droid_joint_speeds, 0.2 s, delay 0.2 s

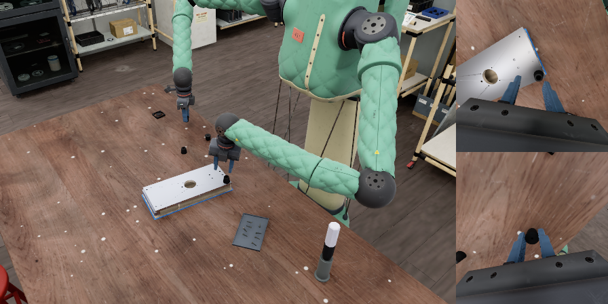R joints 58 79 -95 129 -120 66 -78, 469 -411 42, 0 1 -100, -71 -70 -1, 26. L joints 54 39 -76 120 63 -87 116, 598 52 109, 0 -14 -99, -66 75 -10, 44. Torso joints 755. Base. Camera 1261 940 1061, -48 -62 -62, -79 61 0

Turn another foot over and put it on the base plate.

[0.03, -0.10, 0.20, -0.10, 0.65, -0.37, 0.05, 0.81, -0.29, 0.19, 0.39, -0.14, 0.67, 0.94, -1.20, 0.60, 0.000, 0.000, 0.000, 0.00]
